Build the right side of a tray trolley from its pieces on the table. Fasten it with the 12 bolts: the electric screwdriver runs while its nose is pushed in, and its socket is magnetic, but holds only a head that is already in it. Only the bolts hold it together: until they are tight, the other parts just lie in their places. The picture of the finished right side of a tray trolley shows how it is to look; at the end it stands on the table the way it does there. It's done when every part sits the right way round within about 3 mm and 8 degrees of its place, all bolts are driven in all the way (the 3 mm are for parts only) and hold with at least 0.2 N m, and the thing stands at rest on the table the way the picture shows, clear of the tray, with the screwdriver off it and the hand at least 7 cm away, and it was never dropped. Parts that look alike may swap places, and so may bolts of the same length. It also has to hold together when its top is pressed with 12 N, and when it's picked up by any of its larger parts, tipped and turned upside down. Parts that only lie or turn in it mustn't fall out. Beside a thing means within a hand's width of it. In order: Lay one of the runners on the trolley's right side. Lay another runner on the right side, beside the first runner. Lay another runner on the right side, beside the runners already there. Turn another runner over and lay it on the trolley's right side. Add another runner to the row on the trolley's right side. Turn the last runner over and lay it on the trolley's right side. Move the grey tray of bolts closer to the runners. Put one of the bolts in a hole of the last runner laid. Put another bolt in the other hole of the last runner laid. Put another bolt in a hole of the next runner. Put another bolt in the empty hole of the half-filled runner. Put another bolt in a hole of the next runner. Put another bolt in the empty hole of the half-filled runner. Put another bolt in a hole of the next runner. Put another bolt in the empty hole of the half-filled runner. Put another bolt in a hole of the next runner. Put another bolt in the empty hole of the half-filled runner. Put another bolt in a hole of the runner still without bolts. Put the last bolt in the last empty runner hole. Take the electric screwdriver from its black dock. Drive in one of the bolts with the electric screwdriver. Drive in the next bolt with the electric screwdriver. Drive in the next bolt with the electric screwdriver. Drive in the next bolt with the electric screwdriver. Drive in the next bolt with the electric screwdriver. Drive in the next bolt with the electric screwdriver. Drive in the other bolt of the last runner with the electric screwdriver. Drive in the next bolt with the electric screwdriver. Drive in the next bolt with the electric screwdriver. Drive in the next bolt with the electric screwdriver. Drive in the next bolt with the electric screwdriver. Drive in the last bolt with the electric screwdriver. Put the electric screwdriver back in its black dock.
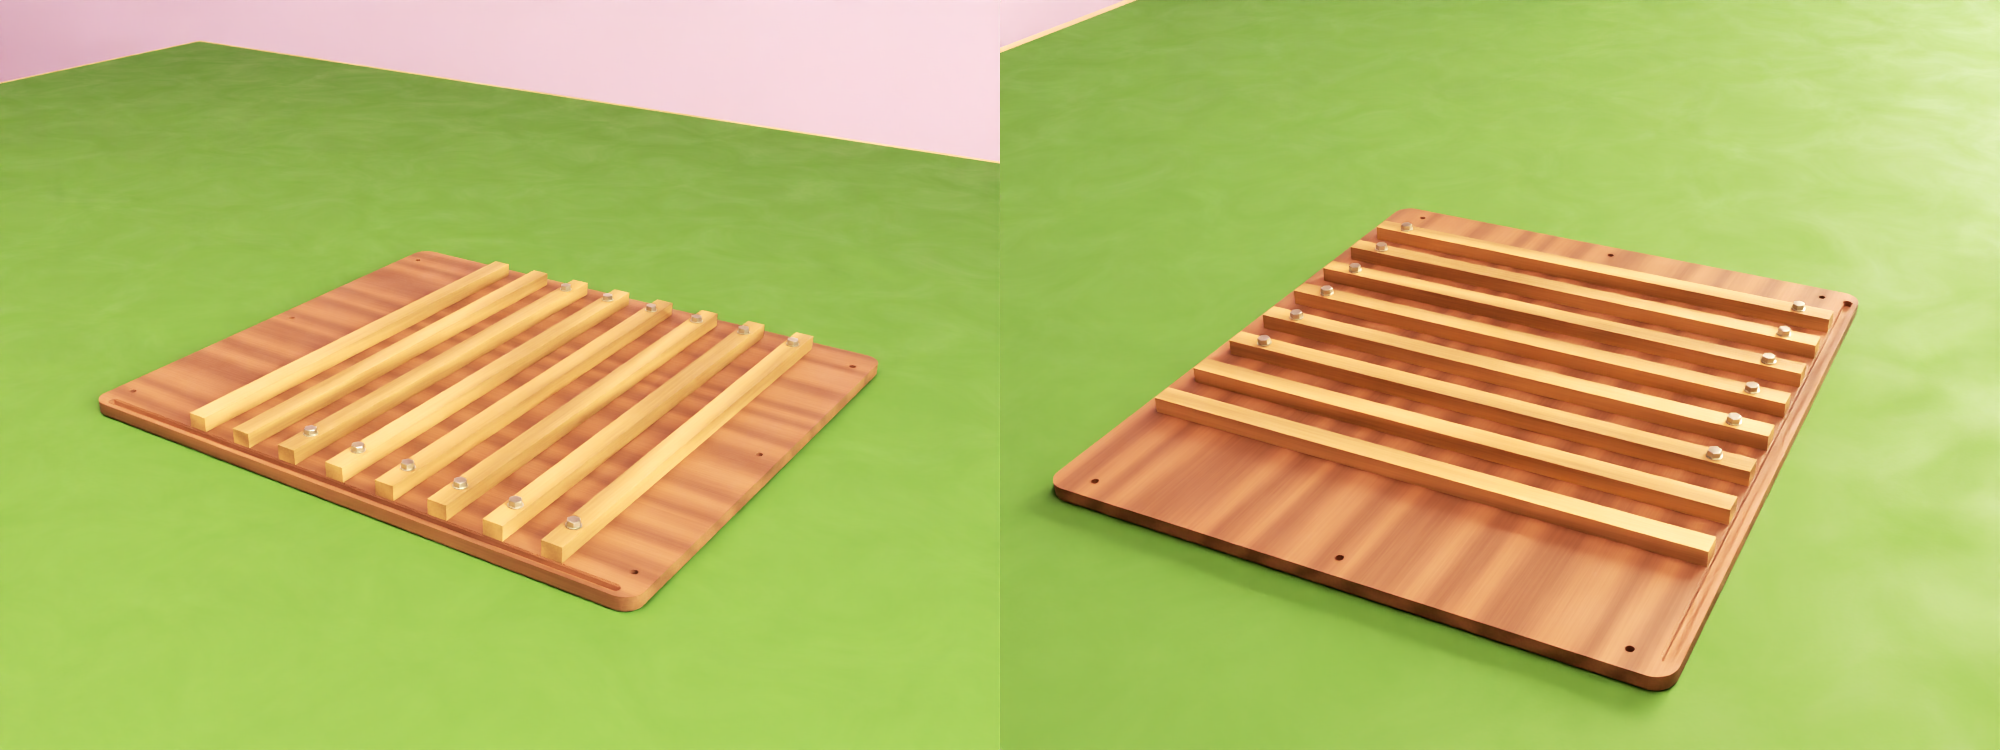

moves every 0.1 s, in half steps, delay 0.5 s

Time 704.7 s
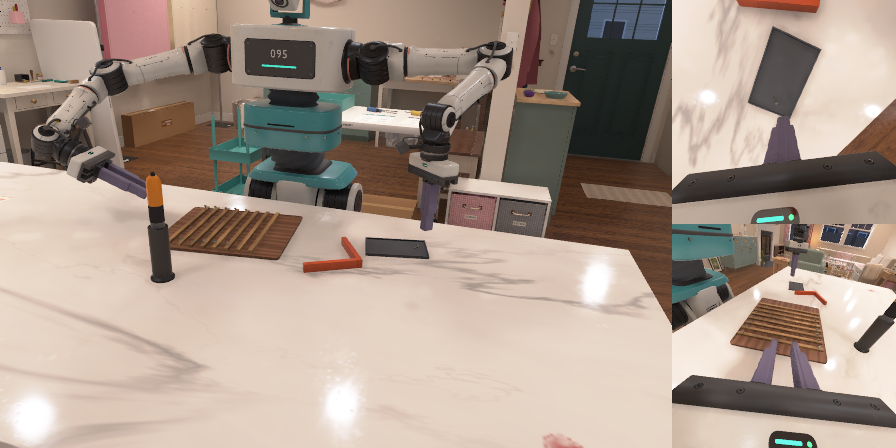C521 R389599551590544494493500400025e343538622 L560611535500600500454500589000e603516590

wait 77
L499500498497498505514
L492502494487494519513e507480536
L486504490477488533500
L481500485470482543500
L479498481467480548500
L481498479465480549500
L485498480466480546500
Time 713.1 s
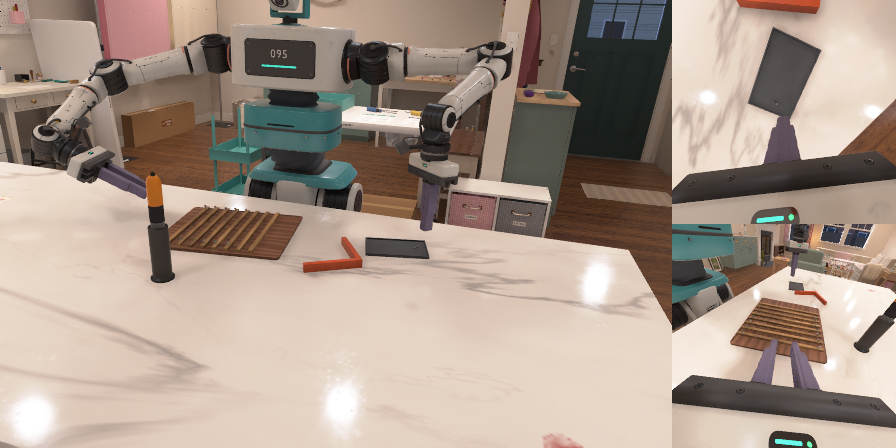C521 R389599551590544494493500400025e343538622 L559611535497600498453500588000e604514593

L492504482472482538500
L495514485476486531500
L493520490483492520500
L495524497
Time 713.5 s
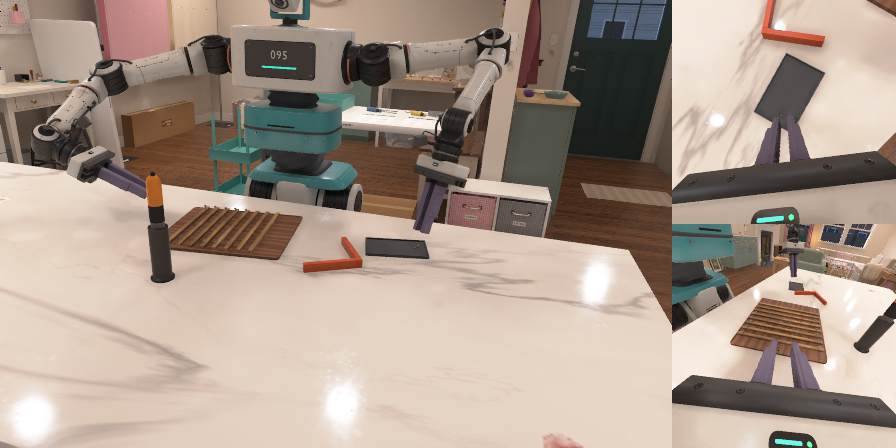C521 R389599551590544494493500400025e342538622 L555611532467591474442502581013e605506605

L499522503
L499516503
L501512502
L500512500
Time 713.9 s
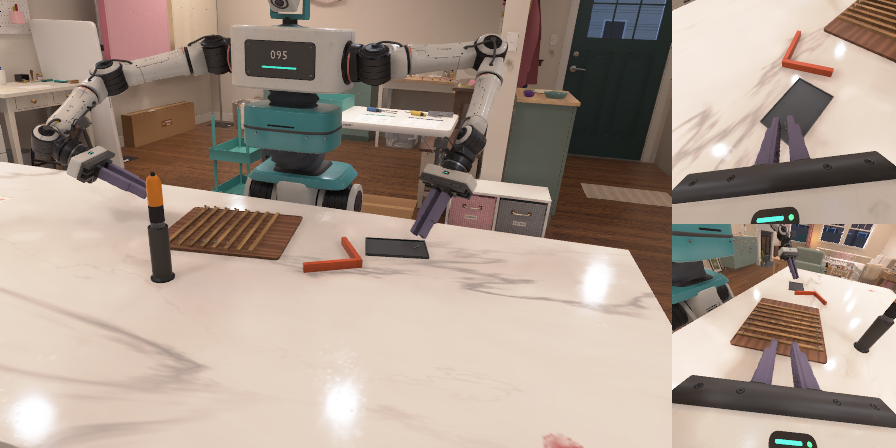C521 R389599551590544494493500400025e342539622 L554613528451574454432501574013e606514613

hold
hold
hold
hold
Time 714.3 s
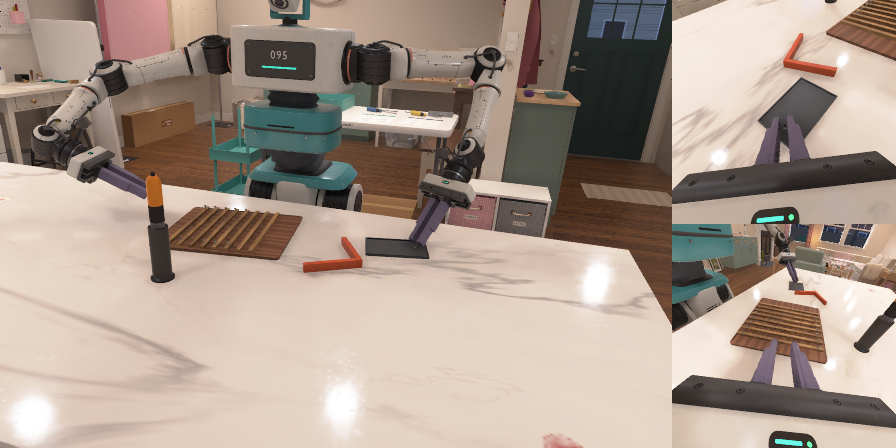C521 R389599551590544494493500400025e342539622 L553617528449571451431501573013e606520614

hold
hold
hold
hold
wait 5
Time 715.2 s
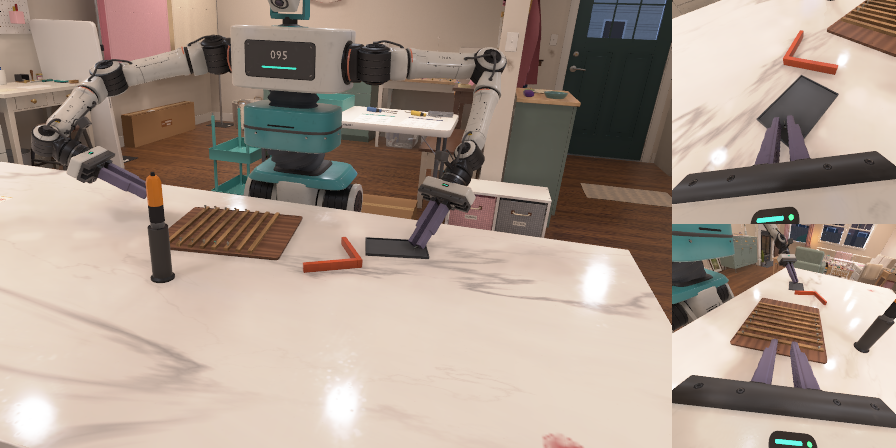C521 R389599551590544494493500400025e342539622 L553618528449571451431500573013e606521613

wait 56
Le500508506
Re501498497 Le499516515
Le498522521
Le497526522
Le495528525
L500502500
hold
hold
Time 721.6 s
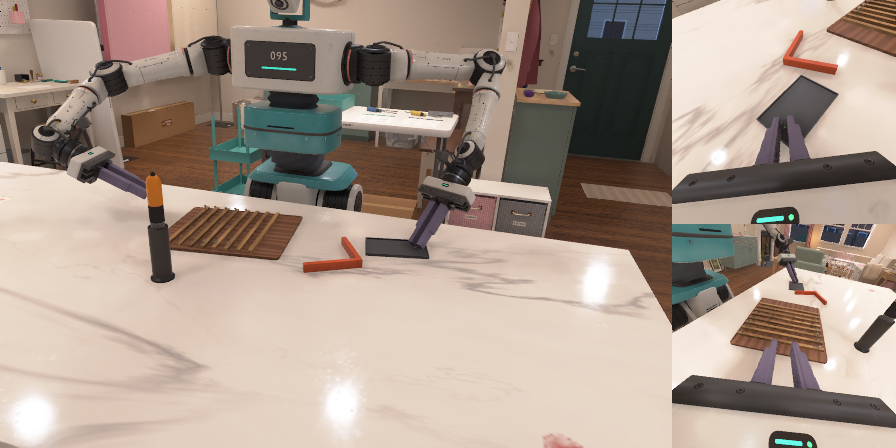C521 R389598551590544494493500400025e343538622 L553618528449571451431501573013e606524616

hold
hold
hold
L500502500500500500487
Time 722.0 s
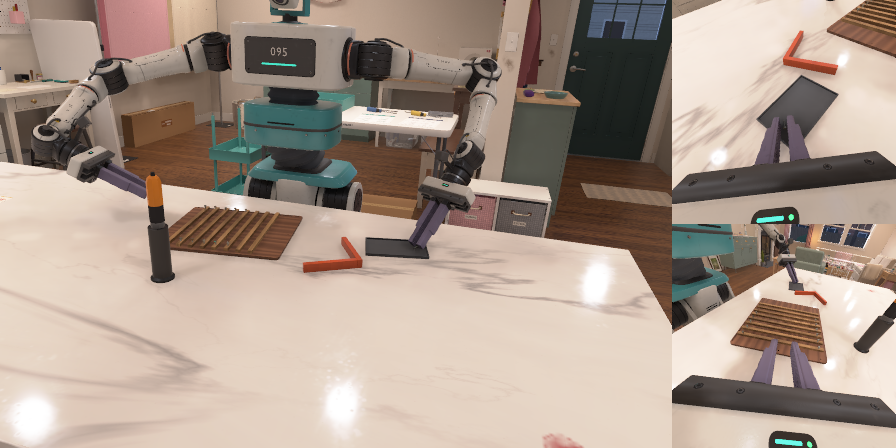C521 R389599551590544494493500400025e343537622 L553618528449571451431501573013e606527619

hold
hold
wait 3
L498494501502500499500
L492472502504500501500
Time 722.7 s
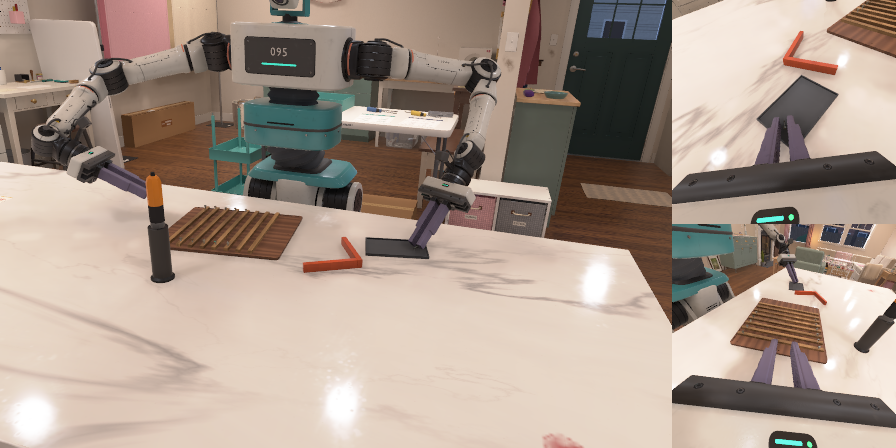C521 R389599551590544494493500400025e343538622 L553618528448570451431500573013e606528619

L479452507509498501500
L447458523522494503500
L414476540534492508500e504444446
Re501500497 L400488549541490510500
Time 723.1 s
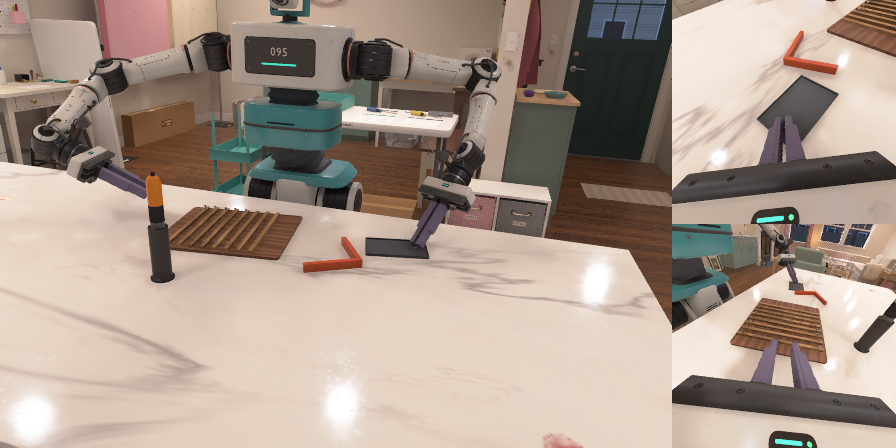C521 R389599551590544494493500400025e343538622 L553618528449571451431500573006e606527619

L400490549543488509500
L398492549545488509500
L399488547545484509500
L400490549547478508500
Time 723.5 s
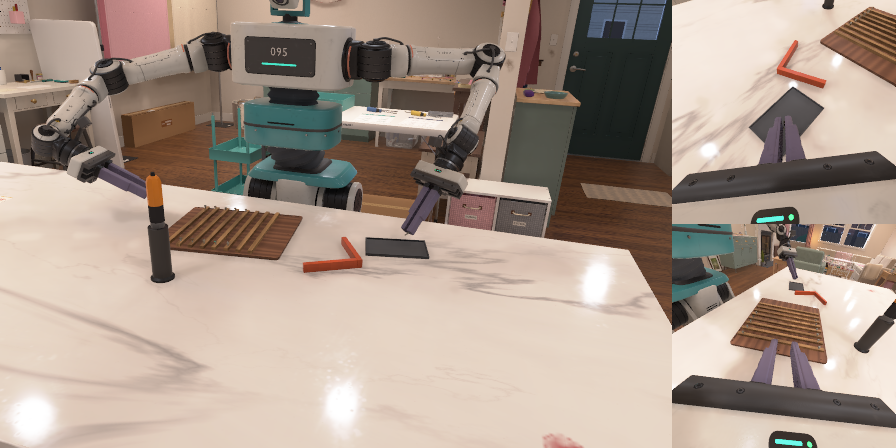C521 R389599551590544494493500400025e343538622 L545610532449575459429490570006e606518616

L400492549549472508500
L399492545551464507500
L400492542552456504500
L406494540551448503500
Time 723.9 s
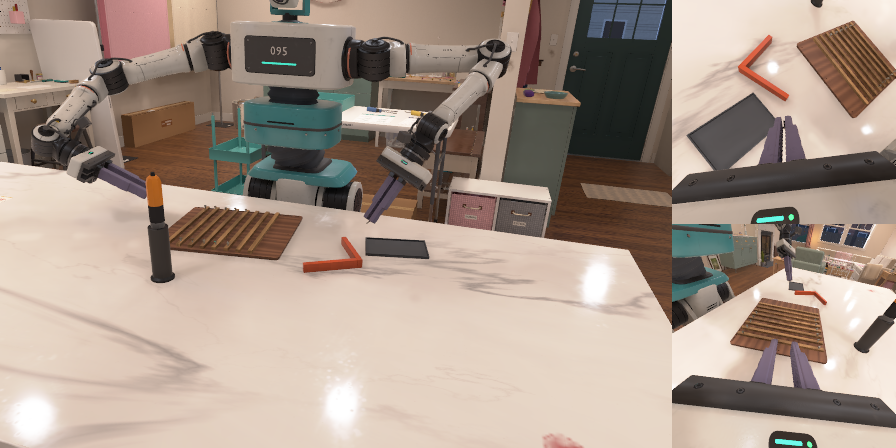C521 R389599551590544494493500400025e343537622 L522608542446582480425465556006e606515603

L412494539551442501500
L417496535552440498500
L420498534551436496500
L419500534553432494500
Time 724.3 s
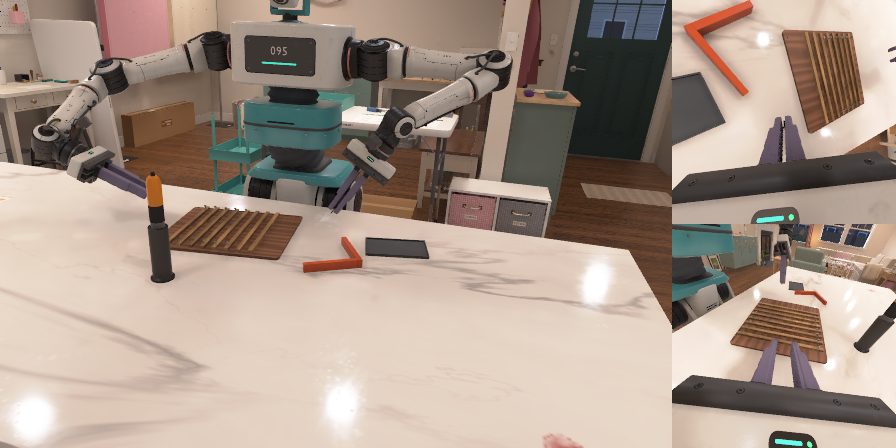C521 R389599551590544494493500400025e343537622 L500606553445583498418446521006e602521585

L415498536554430493500
L418498532553434494500
L427500529547440496500
L435502527543446497500e443572487
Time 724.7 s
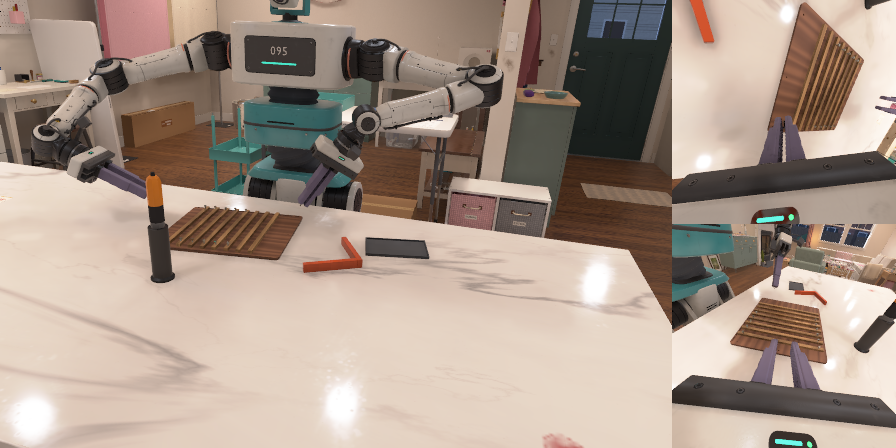C521 R389599551590544494493500400025e343537622 L481606561444583506421450464006e592529567

L448518523533460498500e459604522
L464540513523472499500e473618553
L482542508513482500500e487588557
L493530504e495546537
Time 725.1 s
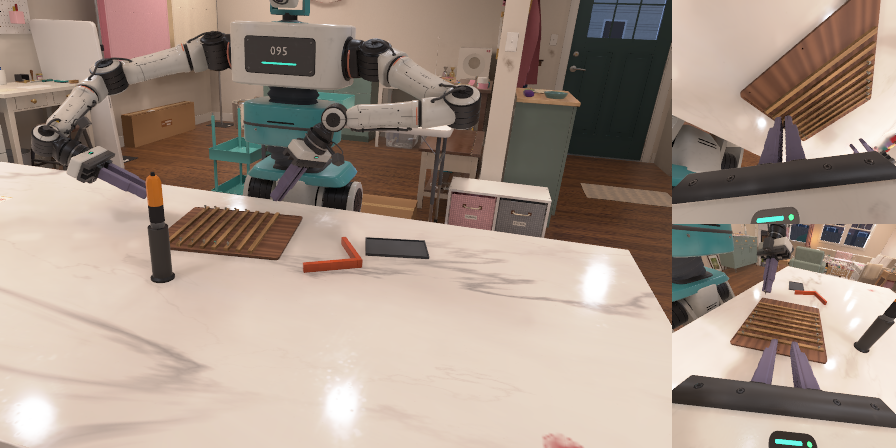C521 R389599551590544494493500400025e343537622 L463605568444582511450478416006e576540553

L498518501500498500500
L502512499e500514515
L502508499
hold
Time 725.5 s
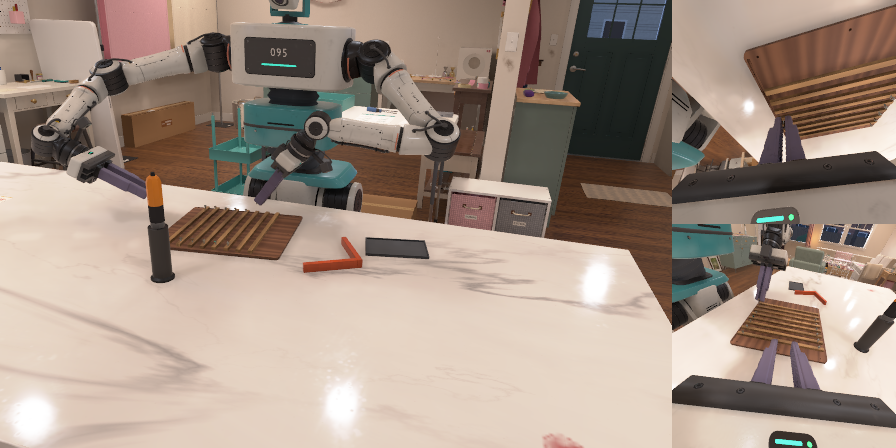C521 R389599551590544494493500400025e343538622 L453611573442580515475500403006e567560556

hold
hold
hold
hold
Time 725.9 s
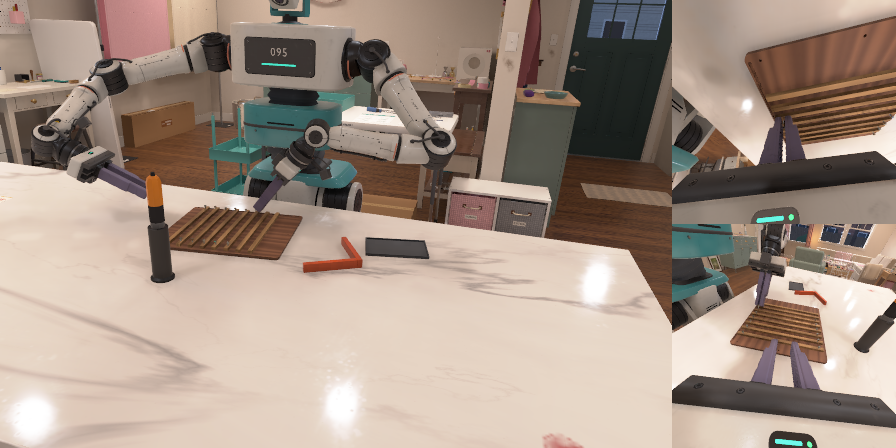C521 R389599551590544494493500400025e343538622 L453615573442580514477500403006e566567562

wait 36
Le499508509
hold
L502504499e500512515
L502506499
L500506500
hold
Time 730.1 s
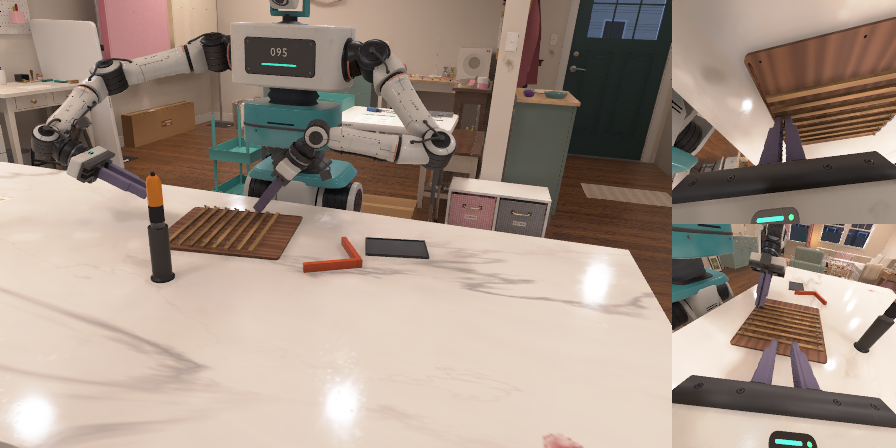C521 R389599551590544494493500400025e343538622 L453615573442580514477500403006e566568563

L500502500
hold
L500502500
hold
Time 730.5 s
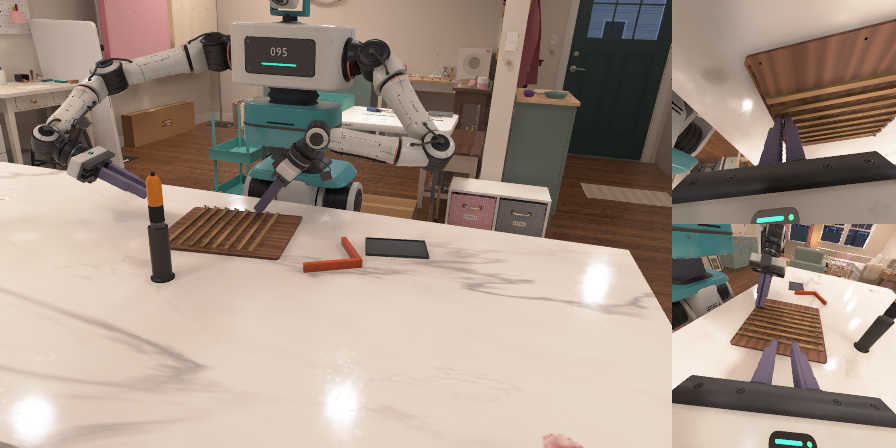C521 R389599551590544494493500400025e343538622 L453616573442580514477500403006e566570565

hold
L500502500
L500504500
L500504500
hold
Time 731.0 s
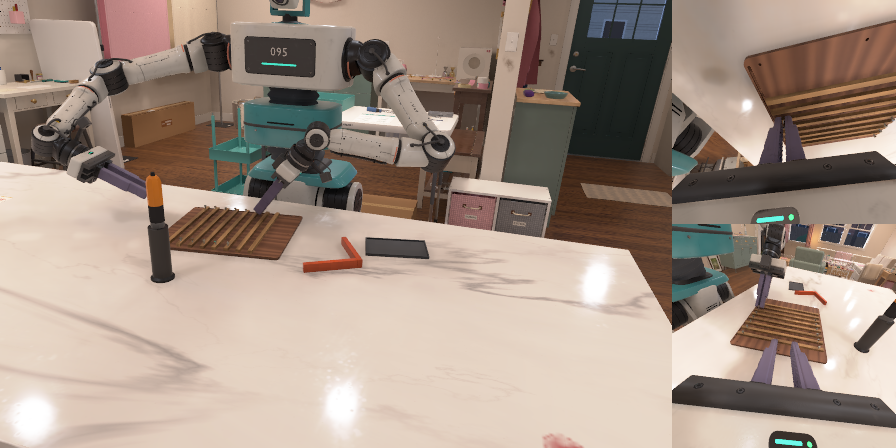C521 R389599551590544494493500400025e343538622 L453616573442580514477500403006e566570565

hold
hold
hold
hold
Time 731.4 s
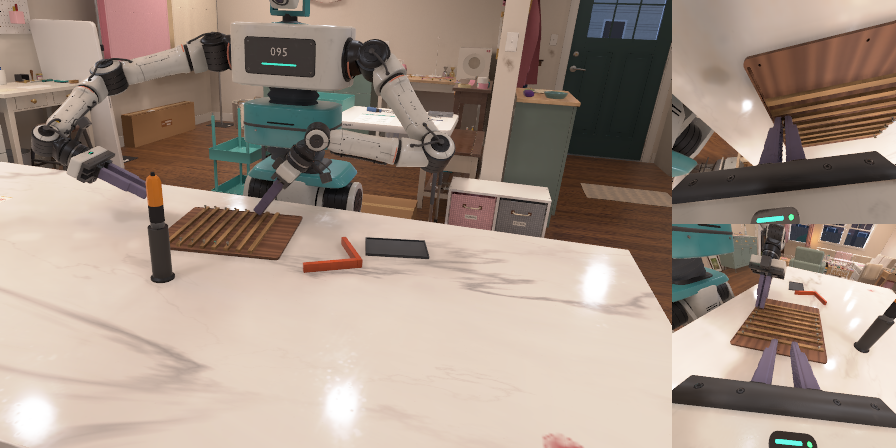C521 R389599551590544494493500400025e343538622 L453617573442580514477500403006e566570566

hold
hold
hold
hold
hold
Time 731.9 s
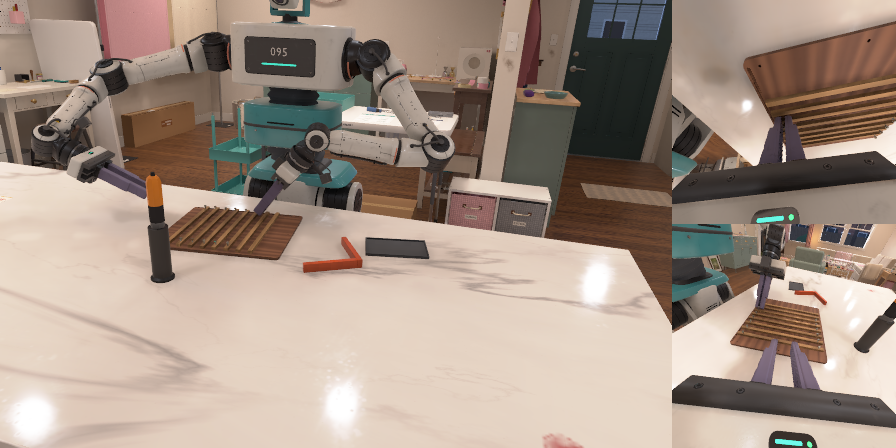C521 R389599551590544494493500400025e343538622 L453617573442580514477500403006e566570566

hold
hold
hold
hold
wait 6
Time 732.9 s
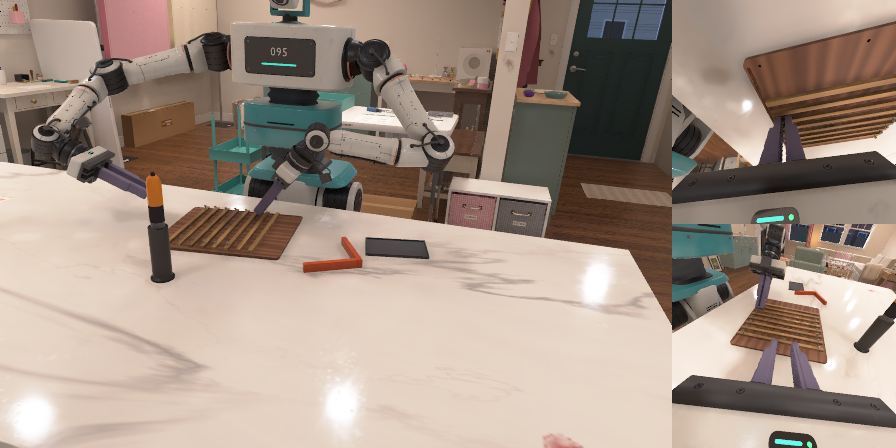C521 R389599551590544494493500400025e343538622 L453617573442580514477500403006e566570566

hold
hold
hold
hold
hold
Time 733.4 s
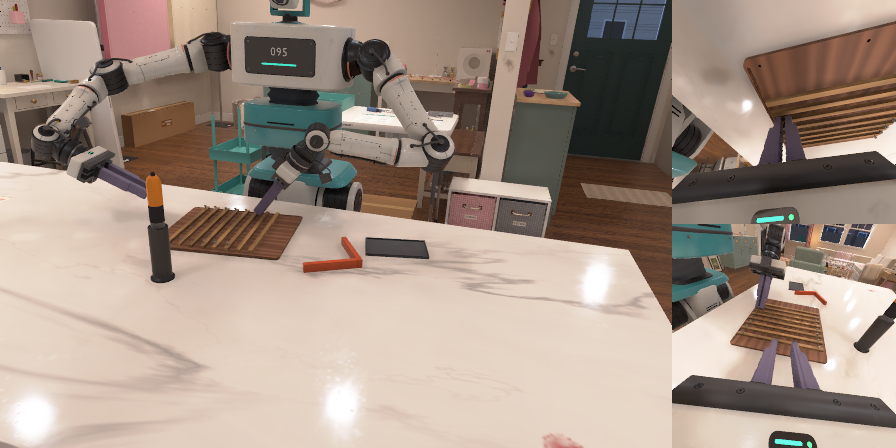C521 R389599551590544494493500400025e343538622 L453617573442580514477500403006e566570566

hold
hold
hold
hold
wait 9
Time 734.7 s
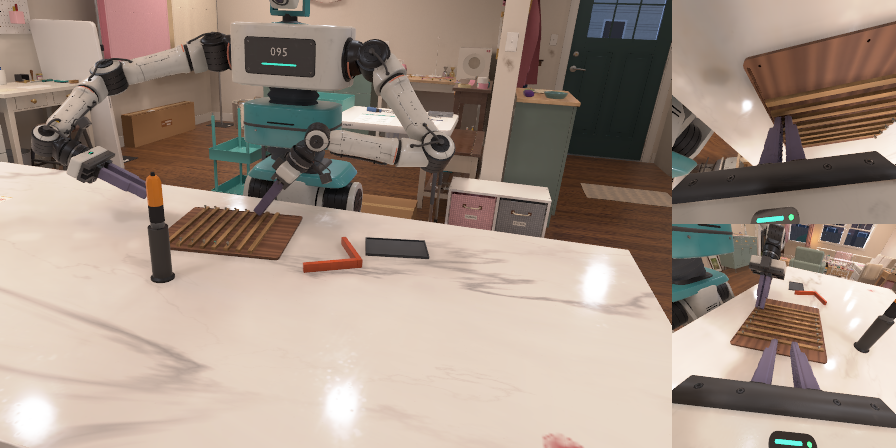C521 R389599551590544494493500400025e343538622 L453617573442580514477500403006e566570566

hold
hold
hold
hold
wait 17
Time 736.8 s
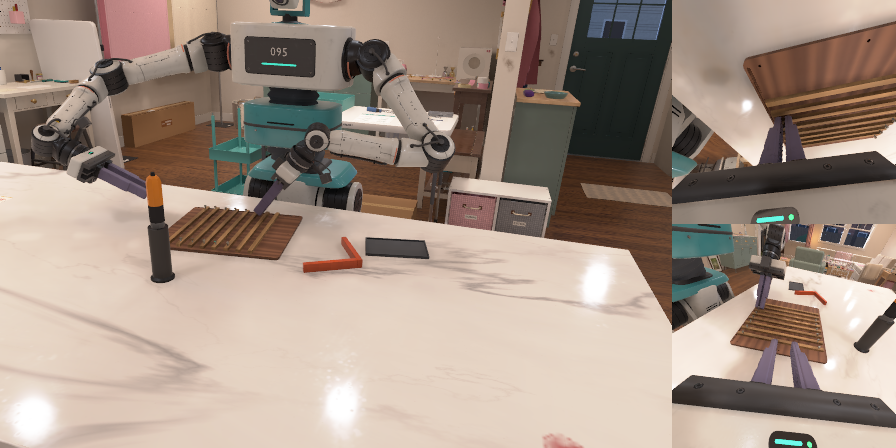C521 R389599551590544494493500400025e343538622 L453617573442580514477500403006e566570566

hold
hold
hold
hold
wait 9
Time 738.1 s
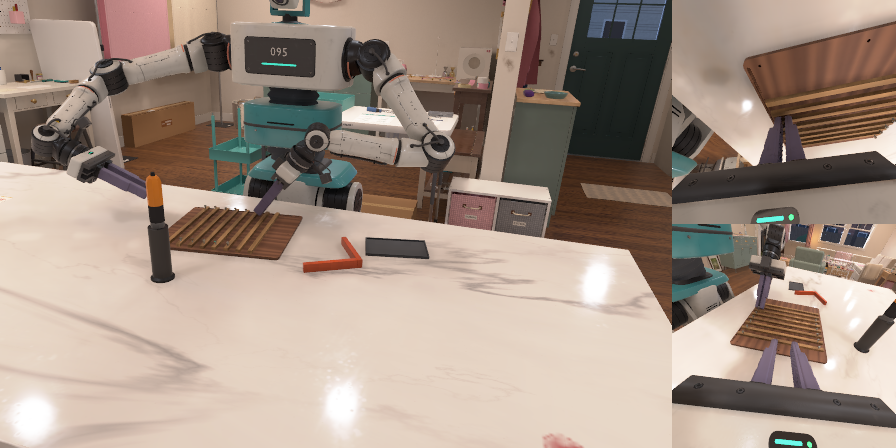C521 R389599551590544494493500400025e343538622 L453617573442580514477500403006e566570566

hold
hold
hold
hold
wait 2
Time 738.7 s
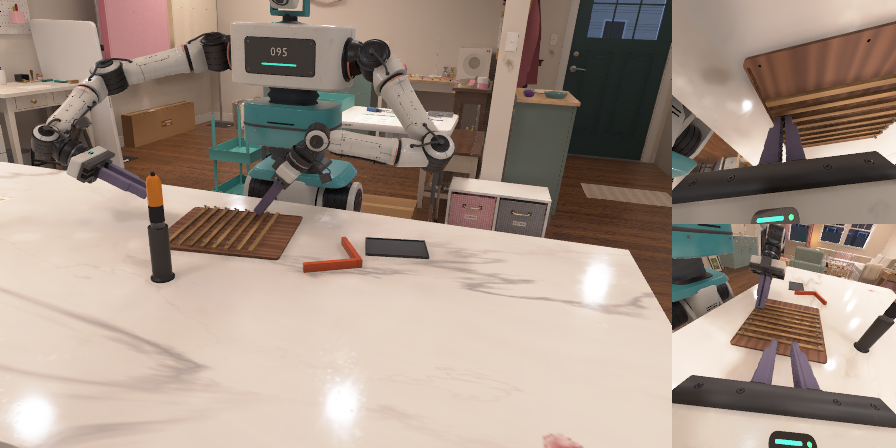C521 R389599551590544494493500400025e343538622 L453617573442580514477500403006e566570566

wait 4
L501500502500500500514
L500500500500500500507
hold
L500500500
hold
hold
